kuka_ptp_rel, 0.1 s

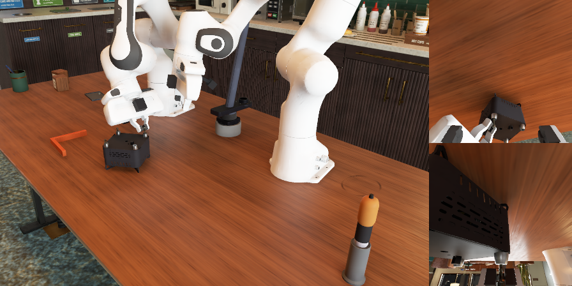R joints 16 9 29 148 103 22 -144, 362 -34 871, 1 62 -79, -100 0 -1, 8. L joints 31 -22 34 165 12 27 30, 256 40 955, 16 -7 -99, 38 93 0, 80. Camera 975 980 1368, -61 -66 -43, -74 67 1

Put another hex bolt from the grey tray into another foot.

R: PTP_REL {A1 0.01, A2 0.10, A3 -0.02, A4 -0.04, A5 0.10, A6 -0.03, A7 -0.14}
R: GRIP(6.4)
